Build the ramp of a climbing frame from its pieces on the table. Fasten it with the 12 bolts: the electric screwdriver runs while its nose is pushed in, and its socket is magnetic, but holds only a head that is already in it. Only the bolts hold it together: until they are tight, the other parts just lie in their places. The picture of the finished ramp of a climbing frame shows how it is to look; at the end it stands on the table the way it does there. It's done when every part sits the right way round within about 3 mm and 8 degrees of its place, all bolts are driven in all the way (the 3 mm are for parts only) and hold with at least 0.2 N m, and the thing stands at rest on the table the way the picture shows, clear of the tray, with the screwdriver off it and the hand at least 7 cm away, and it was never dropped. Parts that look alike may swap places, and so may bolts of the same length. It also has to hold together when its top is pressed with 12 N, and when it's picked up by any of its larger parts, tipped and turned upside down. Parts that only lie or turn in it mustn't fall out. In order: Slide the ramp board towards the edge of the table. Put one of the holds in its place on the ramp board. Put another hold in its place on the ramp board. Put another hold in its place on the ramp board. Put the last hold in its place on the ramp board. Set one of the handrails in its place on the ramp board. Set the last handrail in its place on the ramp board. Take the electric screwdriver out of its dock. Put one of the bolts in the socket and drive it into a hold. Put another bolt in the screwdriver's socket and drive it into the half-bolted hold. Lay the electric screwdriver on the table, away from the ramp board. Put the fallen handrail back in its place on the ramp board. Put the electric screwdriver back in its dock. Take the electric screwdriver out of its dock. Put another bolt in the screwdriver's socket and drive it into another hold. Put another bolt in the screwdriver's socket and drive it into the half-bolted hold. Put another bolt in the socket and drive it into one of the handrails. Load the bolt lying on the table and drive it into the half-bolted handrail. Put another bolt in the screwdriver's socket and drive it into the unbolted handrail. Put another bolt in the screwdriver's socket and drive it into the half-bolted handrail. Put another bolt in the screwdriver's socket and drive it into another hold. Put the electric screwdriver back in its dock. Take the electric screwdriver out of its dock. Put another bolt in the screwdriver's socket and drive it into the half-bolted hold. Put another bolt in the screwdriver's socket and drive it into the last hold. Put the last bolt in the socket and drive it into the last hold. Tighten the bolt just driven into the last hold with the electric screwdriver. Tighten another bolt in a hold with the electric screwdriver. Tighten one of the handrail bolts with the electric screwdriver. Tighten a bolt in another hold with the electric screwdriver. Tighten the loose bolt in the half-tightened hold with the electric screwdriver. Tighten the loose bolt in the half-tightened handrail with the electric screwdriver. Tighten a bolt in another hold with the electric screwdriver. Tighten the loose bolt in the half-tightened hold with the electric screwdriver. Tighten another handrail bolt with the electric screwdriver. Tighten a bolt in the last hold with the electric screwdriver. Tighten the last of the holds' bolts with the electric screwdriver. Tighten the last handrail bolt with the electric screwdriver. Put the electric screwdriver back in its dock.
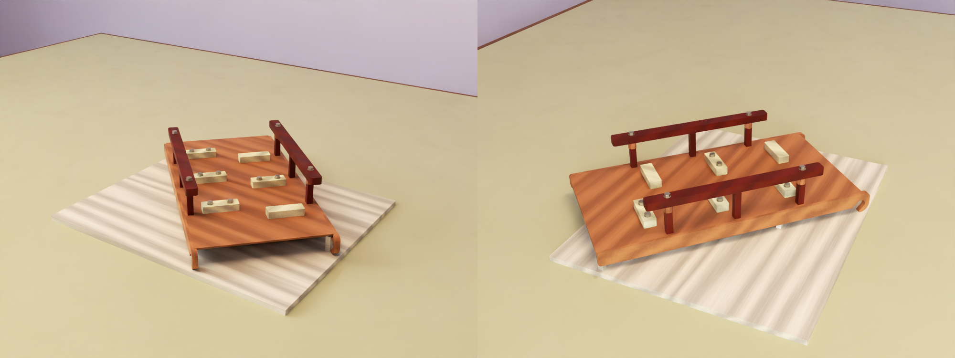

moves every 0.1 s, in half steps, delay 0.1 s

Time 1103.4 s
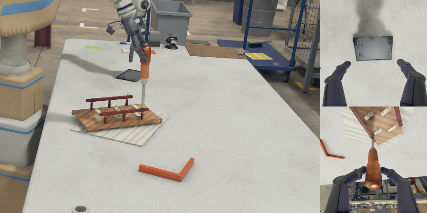C521 R498618679545589497512498599029t500476645i500522646e421545653 L488657818500600500533500595114t500565646i500435647e456565854

hold
hold
hold
hold
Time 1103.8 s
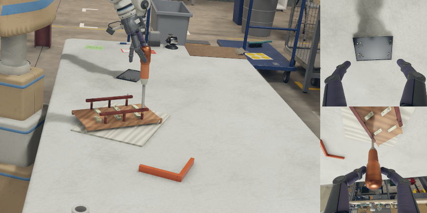C521 R498618679545589497512498599029t500476645i500522646e421546653 L488657818500600500533500595114t500565646i500435647e456565854

hold
hold
R496506501
hold
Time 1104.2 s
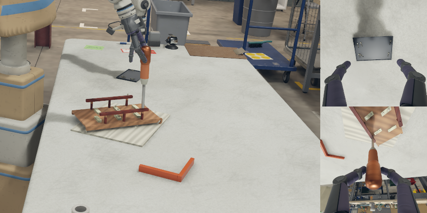C521 R498618679545589497512498599029t500476645i500522646e421546653 L488657818500600500533500595114t500565646i500435647e456565854

hold
R495502497
R495498497
R495494497
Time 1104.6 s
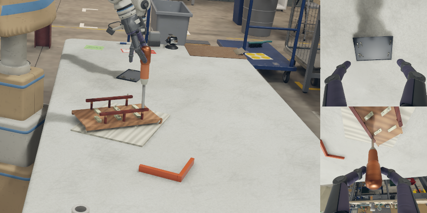C521 R498618679545589497512498599029t500476645i500522646e422546653 L488657818500600500533500595114t500565646i500435647e456565854

hold
hold
hold
hold
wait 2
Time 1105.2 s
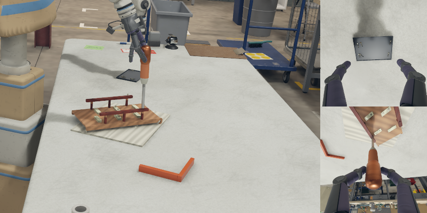C521 R498618679545589497512498599029t500476645i500522646e421545653 L488657818500600500533500595114t500565646i500435647e456565854

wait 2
R496496499
R496472499
R498446498
R498448498
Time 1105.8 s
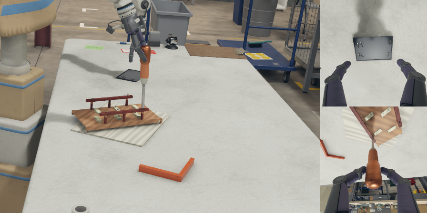C521 R498617679544590497512498599029t500476645i500522646e421545653 L488658818500600500533500595114t500565646i500435647e456565854

R496476499
R496492499
hold
hold
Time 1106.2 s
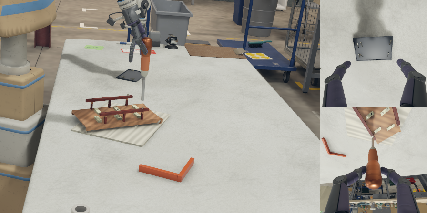C521 R498611679545589497512498599029t500476645i500522646e421541654 L488657818500600500533500595114t500565646i500435647e456565854

hold
hold
hold
hold
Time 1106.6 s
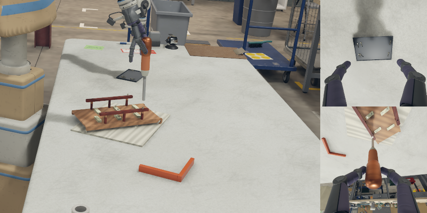C521 R498610679545589497512498599029t500476645i500522646e421541654 L488657818500600500533500595114t500565646i500435647e456565854

hold
hold
hold
hold
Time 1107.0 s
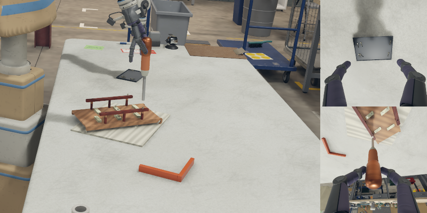C521 R498610679545589497512498599029t500476645i500522646e421541654 L488657818500600500533500595114t500565646i500435647e456565854

hold
hold
hold
hold
hold
hold
hold
hold
hold
hold
hold
hold
hold
hold
hold
hold
hold
hold
hold
hold
hold
hold
hold
hold
hold
hold
hold
hold
hold
hold
hold
hold
hold
hold
hold
hold
hold
hold
hold
hold
hold
hold
hold
hold
hold
hold
hold
hold
hold
hold
hold
hold
hold
hold
hold
hold
hold
hold
hold
hold
hold
hold
hold
Rt500524490
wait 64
Lt500499500
L497496496t500488500i500511500
L497498493500502500500
L497502472500508500500t500490500i500511500
